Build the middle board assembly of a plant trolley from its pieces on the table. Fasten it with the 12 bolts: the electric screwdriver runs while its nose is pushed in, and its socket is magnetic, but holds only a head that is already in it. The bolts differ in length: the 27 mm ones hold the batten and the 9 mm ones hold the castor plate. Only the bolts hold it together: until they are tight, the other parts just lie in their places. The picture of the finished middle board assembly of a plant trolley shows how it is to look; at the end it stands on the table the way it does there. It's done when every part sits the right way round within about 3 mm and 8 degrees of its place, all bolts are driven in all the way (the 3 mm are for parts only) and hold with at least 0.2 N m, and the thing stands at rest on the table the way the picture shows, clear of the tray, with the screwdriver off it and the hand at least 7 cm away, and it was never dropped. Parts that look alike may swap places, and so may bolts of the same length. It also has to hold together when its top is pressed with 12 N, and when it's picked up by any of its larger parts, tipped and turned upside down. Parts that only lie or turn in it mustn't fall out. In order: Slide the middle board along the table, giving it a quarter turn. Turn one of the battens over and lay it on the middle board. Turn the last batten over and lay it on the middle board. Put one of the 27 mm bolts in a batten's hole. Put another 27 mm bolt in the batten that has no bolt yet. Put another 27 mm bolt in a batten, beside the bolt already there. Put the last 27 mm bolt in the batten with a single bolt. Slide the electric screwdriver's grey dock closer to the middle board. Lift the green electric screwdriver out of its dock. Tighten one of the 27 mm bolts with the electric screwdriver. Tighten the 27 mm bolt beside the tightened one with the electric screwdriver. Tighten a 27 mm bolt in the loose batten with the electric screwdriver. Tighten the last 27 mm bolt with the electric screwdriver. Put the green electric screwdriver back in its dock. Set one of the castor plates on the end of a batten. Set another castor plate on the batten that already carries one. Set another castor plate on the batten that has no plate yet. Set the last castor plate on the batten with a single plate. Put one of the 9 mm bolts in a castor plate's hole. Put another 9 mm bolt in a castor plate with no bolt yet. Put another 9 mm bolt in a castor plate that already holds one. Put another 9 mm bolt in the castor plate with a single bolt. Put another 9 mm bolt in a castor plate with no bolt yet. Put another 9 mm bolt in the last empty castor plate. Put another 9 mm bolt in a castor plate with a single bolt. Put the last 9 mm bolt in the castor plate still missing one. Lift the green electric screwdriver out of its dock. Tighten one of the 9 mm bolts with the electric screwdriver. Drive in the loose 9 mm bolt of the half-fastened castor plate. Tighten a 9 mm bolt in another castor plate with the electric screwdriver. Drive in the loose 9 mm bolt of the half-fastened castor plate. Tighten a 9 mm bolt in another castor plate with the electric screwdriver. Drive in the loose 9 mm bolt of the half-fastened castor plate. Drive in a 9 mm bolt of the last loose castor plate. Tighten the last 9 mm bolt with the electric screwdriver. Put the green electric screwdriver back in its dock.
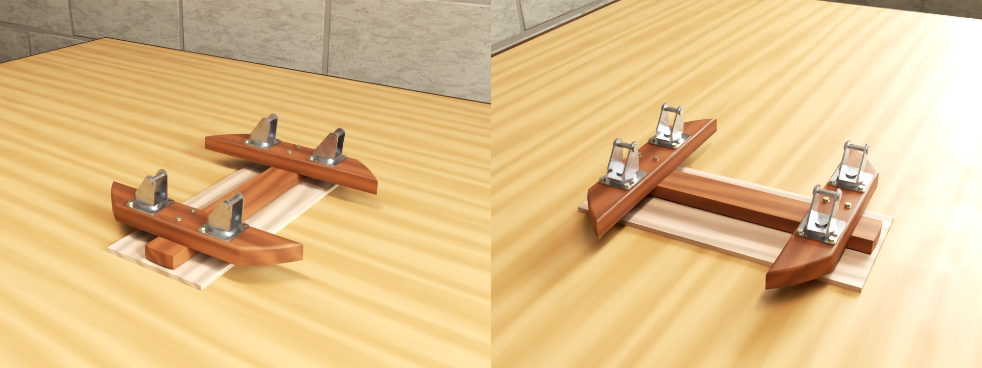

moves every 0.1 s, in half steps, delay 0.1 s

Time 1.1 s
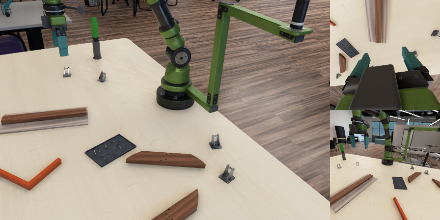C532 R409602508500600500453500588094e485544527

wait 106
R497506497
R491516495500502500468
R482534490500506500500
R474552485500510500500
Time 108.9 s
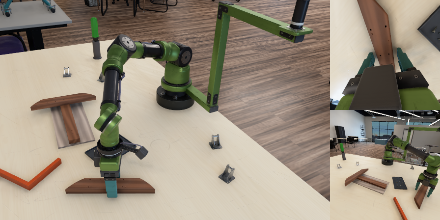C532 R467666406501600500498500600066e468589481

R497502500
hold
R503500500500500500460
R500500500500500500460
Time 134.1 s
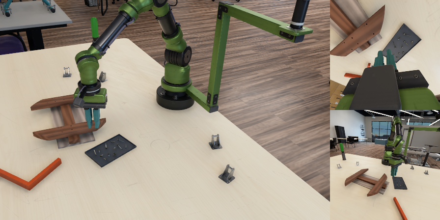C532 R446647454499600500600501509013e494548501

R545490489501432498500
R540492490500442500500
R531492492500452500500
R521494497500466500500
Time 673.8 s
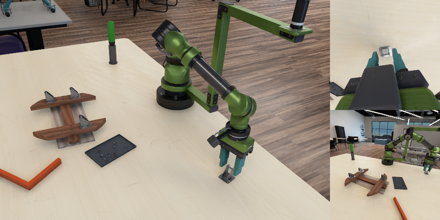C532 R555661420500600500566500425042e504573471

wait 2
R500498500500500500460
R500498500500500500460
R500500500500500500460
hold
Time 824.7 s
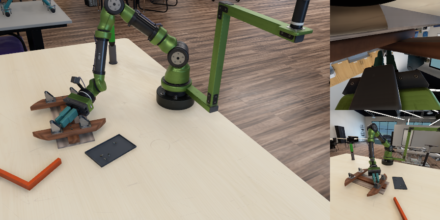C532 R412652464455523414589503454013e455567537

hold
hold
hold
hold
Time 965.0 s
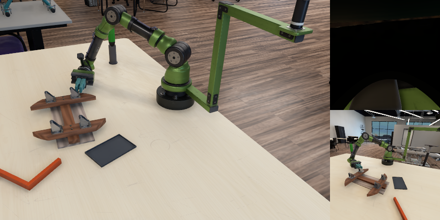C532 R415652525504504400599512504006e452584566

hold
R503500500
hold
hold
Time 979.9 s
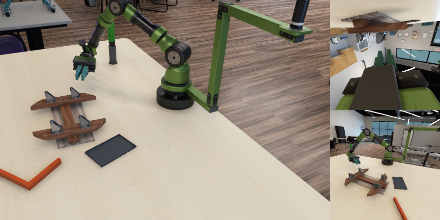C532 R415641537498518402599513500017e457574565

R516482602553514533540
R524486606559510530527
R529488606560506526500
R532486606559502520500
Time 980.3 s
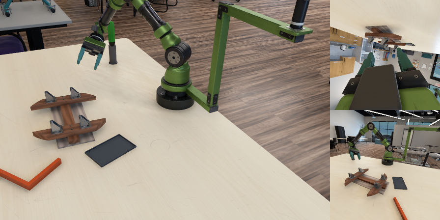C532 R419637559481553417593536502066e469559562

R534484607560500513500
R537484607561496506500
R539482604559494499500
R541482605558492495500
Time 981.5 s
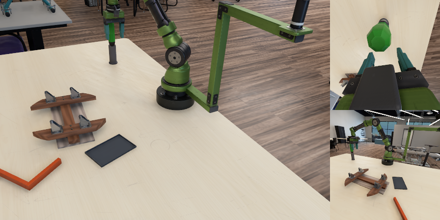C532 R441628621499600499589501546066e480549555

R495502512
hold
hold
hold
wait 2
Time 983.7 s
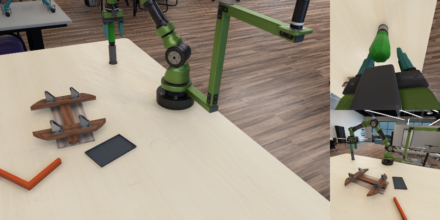C532 R439628625500600500591500541066e476552558

R485506529500522500500
R489504525500514500500
R493502520500506500500
R497502516
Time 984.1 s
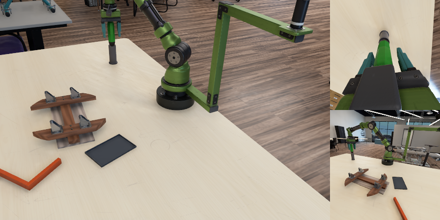C532 R436629631500600500597500526066e472557563

R498502509
hold
R499500502
R500500500500500500460
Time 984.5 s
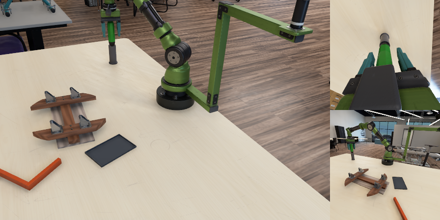C532 R436630633500600500597500525066e471559565

R500500500500500500460
R500500500500500500460
hold
hold
R500500500500500500460
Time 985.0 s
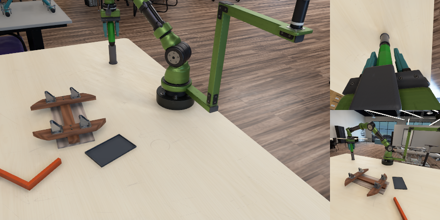C532 R436630633500600500597500525043e471559565

R500500500500500500464
hold
R501498498
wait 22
R500494500
R500486500
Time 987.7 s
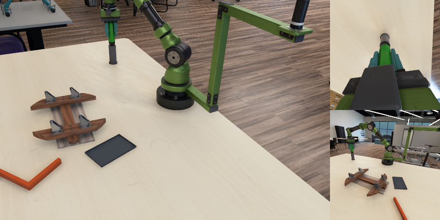C532 R436630633500600500597500525034e471558565

R502474501
R502460501e497498492
R500448500
R497442497
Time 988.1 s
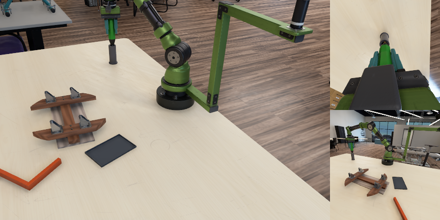C532 R436625633500600500597500525034e471558564

R500440500
R499440502
R499440502
R500442500e502500504
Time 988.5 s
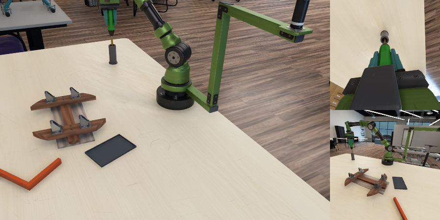C532 R436612633500600500597500525034e472557564

R492450488502496501500
R478462470500490500500
R466476451500482500500
R456490435500476500500
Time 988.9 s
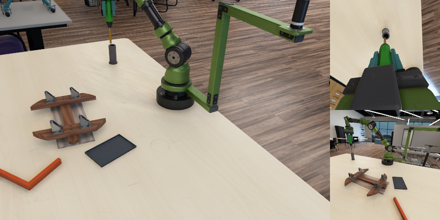C532 R434602630500600500596500528034e473556564

R451496420500472500500
R446498410499470502500
R449500407499470502500
R453502408498470499500
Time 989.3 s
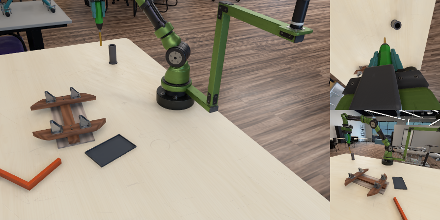C532 R423601613499600500588500547034e473553554

R454502407498470499500
R456502405500470500500
R456502405500470500500
R457504406500470500500
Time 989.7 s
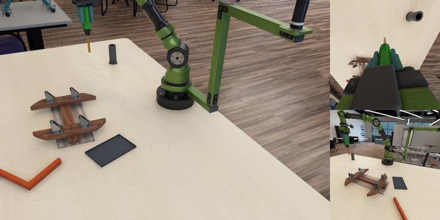C532 R413602593500600500575500566034e474550545

R459504405499470502500
R462502400497470500500
R467500399498470499500
R468502400500470500500
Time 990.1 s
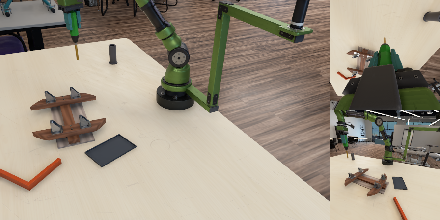C532 R404603571500600499558500582034e473550537

R470504401500470500500e493506462
R471504400500470500500
R474504400500470500500
R475504401500470500500
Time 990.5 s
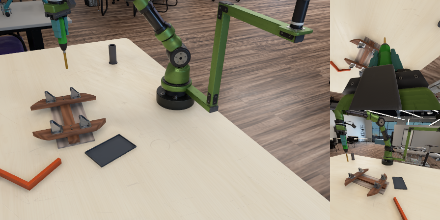C532 R397604549500600500538500593034e472551530

R478502404499470502500
R483504408497472500500
R488508420498476499500
R493516435500480500500
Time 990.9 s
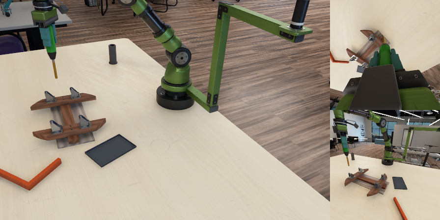C532 R392605528500600499516501599034e469554524

R497524455500486500500
R500532470500492500500
R500532482500494500500
R501528493
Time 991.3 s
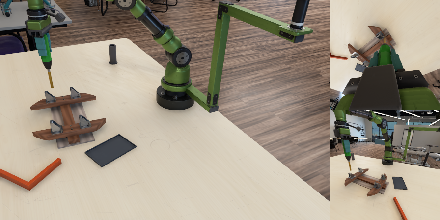C532 R391611517501600500505500600034e468556520

R500520500
R500512500
R502506501
hold
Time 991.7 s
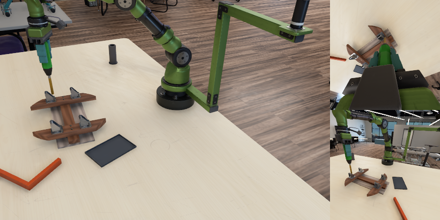C532 R391616516501600500503500600034e468556519

hold
hold
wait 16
R500500500
R503502500
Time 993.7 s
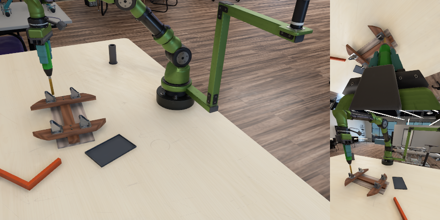C532 R391616516501600500503500600034e468556519

R504506501
R504506501502500501500
R503504500
R498502499
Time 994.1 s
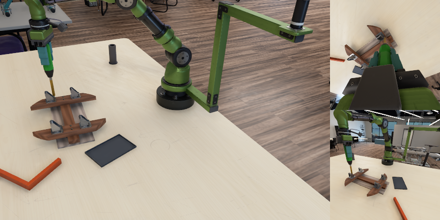C532 R392618516500600500503500600034e469555519

R498500499
R501498498
R503498500
R503498500
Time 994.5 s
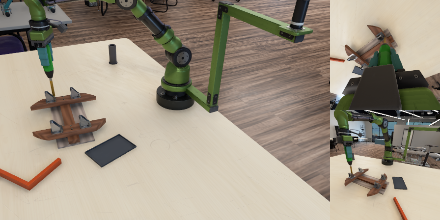C532 R392618516500600500503500600034e469555519

R502498501
R500498503
R499498504
R499500502
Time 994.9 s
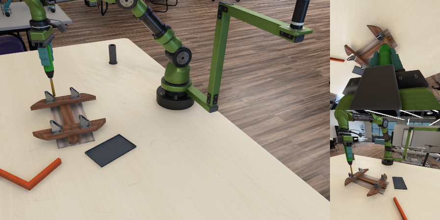C532 R392618516500600500503500600034e469555519

R497502500
R498504499
R501506498
R501508498
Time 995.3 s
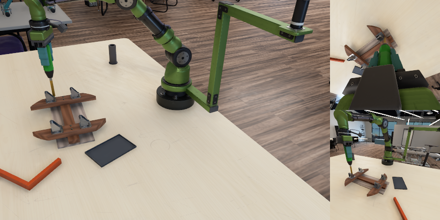C532 R392618516500600500503500600034e469555519

R501506498
R503506500
R502508501
R502510501
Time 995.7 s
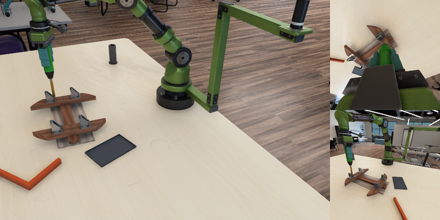C532 R392619516500600500503500600034e470555519

R502512501
R500510500
hold
hold
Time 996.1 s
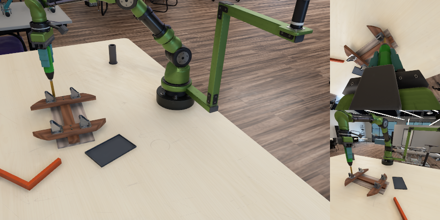C532 R392620516500600500503500600034e469555519

hold
R502510501
hold
hold
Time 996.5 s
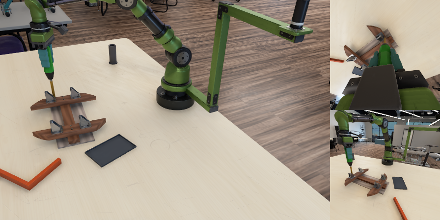C532 R392620516500600500503500600034e469555519

hold
hold
hold
hold
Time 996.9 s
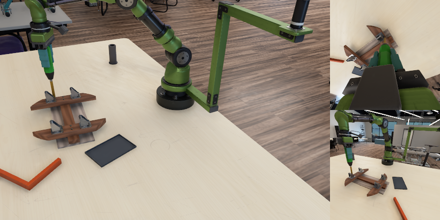C532 R392620516500600500503500600034e469555519

hold
R500508500
hold
hold
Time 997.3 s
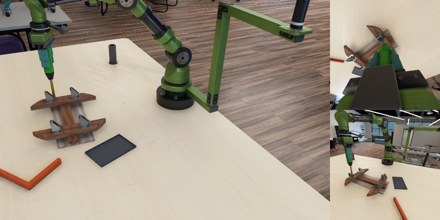C532 R392620516500600500503500600034e469555519

R502508501
hold
hold
R500508500
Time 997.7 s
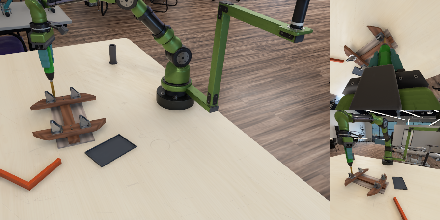C532 R392620516500600500503500600034e469555519

hold
hold
hold
hold
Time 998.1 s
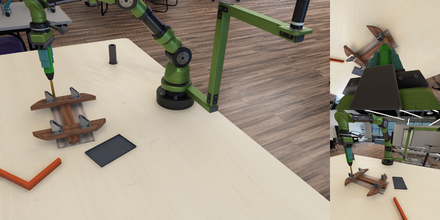C532 R392620516500600500503500600034e469555519

hold
hold
hold
R503508500
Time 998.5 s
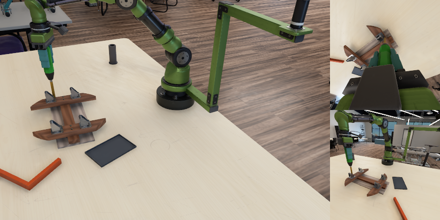C532 R392620516500600500503500600034e469555519

hold
hold
R500508500
hold
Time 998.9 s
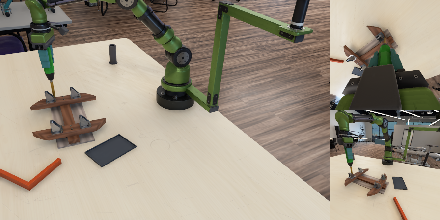C532 R392621516500600500503500600034e470555518

hold
hold
hold
hold
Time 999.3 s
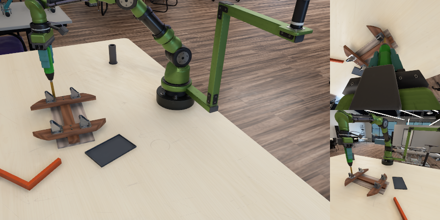C532 R392621516500600500503500600034e469555518

hold
hold
hold
hold
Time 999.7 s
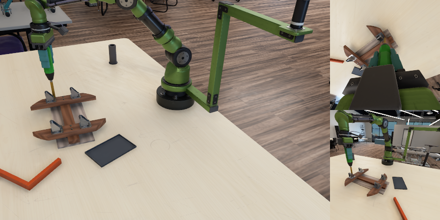C532 R392621516500600500503500600034e469555518

hold
hold
hold
hold
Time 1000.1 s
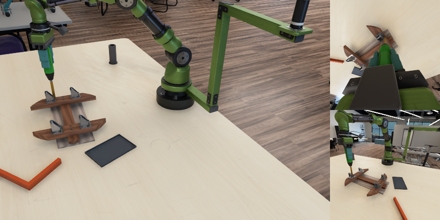C532 R392621516500600500503500600034e469555518

hold
hold
hold
hold
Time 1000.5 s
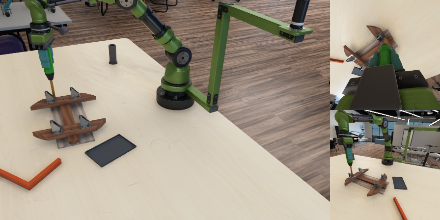C532 R392621516500600500503500600034e469555518

hold
hold
hold
hold
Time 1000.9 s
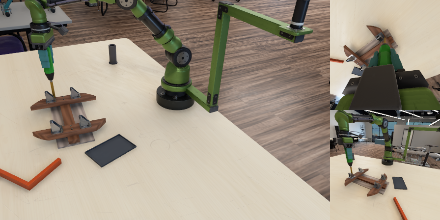C532 R392621516500600500503500600034e469555518

hold
hold
hold
hold
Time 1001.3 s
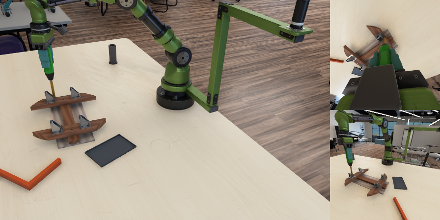C532 R392621516500600500503500600034e469555518

hold
hold
hold
hold
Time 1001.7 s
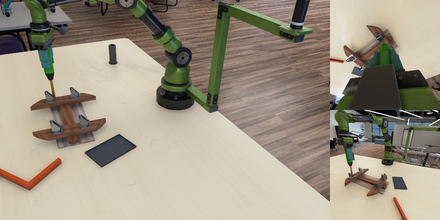C532 R392621516500600500503500600034e469555518

hold
hold
hold
hold
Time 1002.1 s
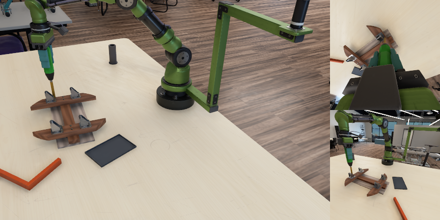C532 R392621516500600500503500600034e469555518

hold
hold
hold
hold
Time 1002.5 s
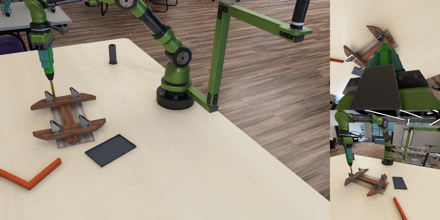C532 R392621516500600500503500600034e469555518

hold
hold
hold
hold
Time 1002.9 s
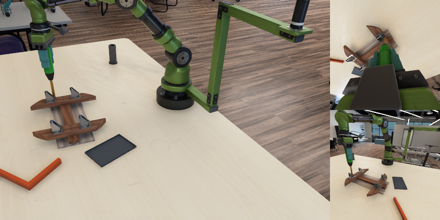C532 R392621516500600500503500600034e469555518

hold
hold
hold
hold
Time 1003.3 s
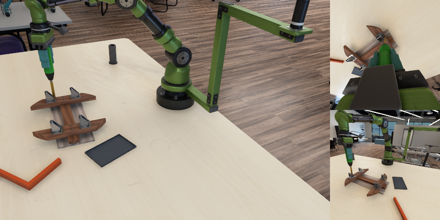C532 R392621516500600500503500600034e469555518

hold
hold
hold
hold
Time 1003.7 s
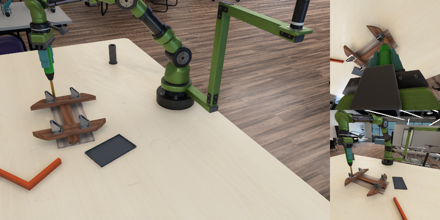C532 R392621516500600500503500600034e469555518

hold
hold
hold
hold
